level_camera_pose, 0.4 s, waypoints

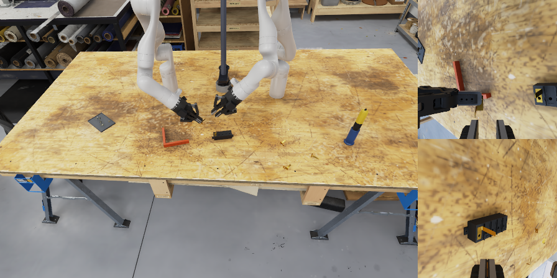R -98 837 930, 70 71 -5, 71 -70 12, 0. L -4 785 919, -67 74 6, 74 67 -6, 18. Camera 965, -4 73 69, 100 5 0
R475709482570571495571430512000 L499696480433574506574567494018

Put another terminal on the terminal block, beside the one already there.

R481710486574567494567426495000
